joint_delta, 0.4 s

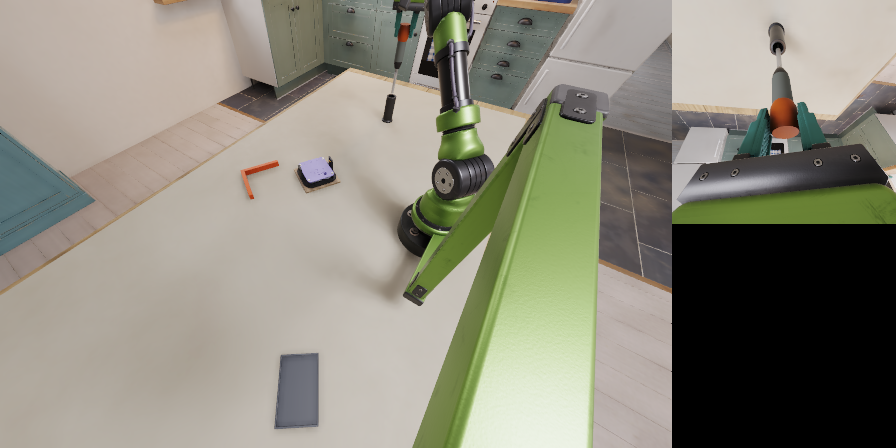R joints 37 40 -31 44 -11 91 -17, 362 -478 1070, 14 -37 -92, 93 37 0, 37. Camera 21 439 1297, 33 -49 -81, -83 -56 0

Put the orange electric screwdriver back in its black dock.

R487490505571522424526490
